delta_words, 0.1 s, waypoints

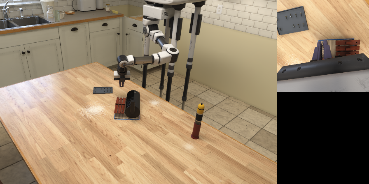R -92 788 1465, -5 95 31, 99 0 15, 6. Base. Camera 891, 2 50 87, 100 -4 0

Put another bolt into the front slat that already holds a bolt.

R right 47 up 1 near 19 tipnear 9 ccw 2 tipright 2 close 2 B500500500
